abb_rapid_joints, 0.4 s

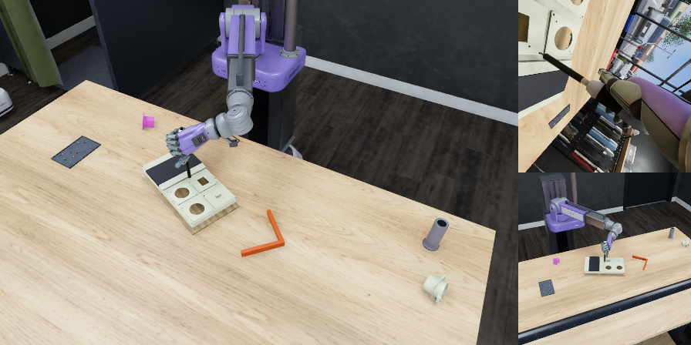R joints -29 91 171 -71 -86 0, 711 126 195, -9 -95 -29, 99 -5 -16, 0, tips 65 96 79, 21 43 86, 5 35 81, -11 34 77, -28 38 73. Torso joints 530. Base. Camera 1426 809 1021, -62 -33 -71, -48 88 1
MoveAbsJ [-29.1,91.5,171.2,-70.6,-86.0,0.4], vmax, fine, tool0;
g_MoveTo 0.0;
Set_thumb [64.6,96.1,78.7];
Set_index [21.3,43.0,85.9];
Set_middle [5.3,34.6,80.7];
Set_ring [-10.9,33.6,77.1];
Set_little [-27.8,38.3,72.8];
Set_torso [530.0];
Set_base [0.0,0.0,0.0];

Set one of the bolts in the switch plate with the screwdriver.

MoveAbsJ [-29.1,91.3,171.0,-70.4,-85.9,0.6], vmax, fine, tool0;
Set_thumb [64.2,95.6,79.3];
Set_index [21.4,41.8,82.4];
Set_middle [5.3,33.9,75.0];
Set_ring [-10.9,33.1,72.6];
Set_little [-27.8,38.5,72.2];
Set_base [0.0,-0.2,0.0];
